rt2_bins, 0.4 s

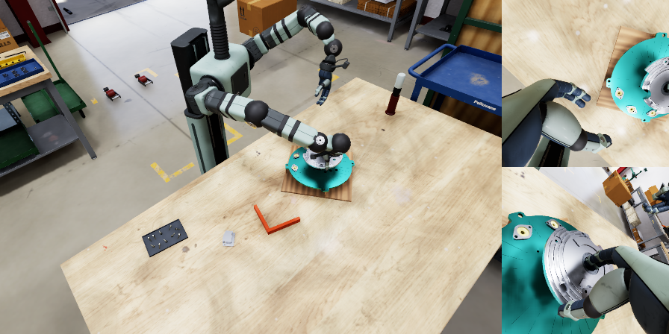R 584 -165 109, 0 0 -100, -49 87 0, 61, tips 12 2 105, 19 77 106, 6 76 106, -8 36 47. L 473 50 235, -17 -86 -49, -9 -48 87, 55, tips 13 -5 105, 20 -73 105, 6 -73 105, -9 -34 55. Base. Camera 776 -1027 983, -36 59 -72, 88 46 -7

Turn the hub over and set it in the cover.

0 129 128 124 125 128 129 108 128 128 128 128 128 128 128 128 128 128 128 128 128 128 128 128 127 128 78 128 128 128 128 128 128 128 128 128 128 128 128 128 128 128
